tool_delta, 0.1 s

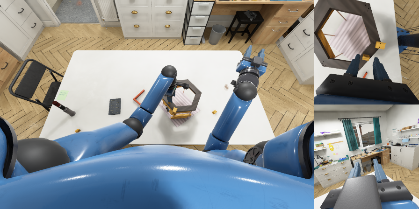R 439 407 464, 42 -9 90, 91 0 -42, 40. L 93 712 395, 15 99 -7, -41 0 -91, 40. Base. Head 0 64. Camera 975, 0 90 44, 100 0 0

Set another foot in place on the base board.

L503499502500473500500 E501500
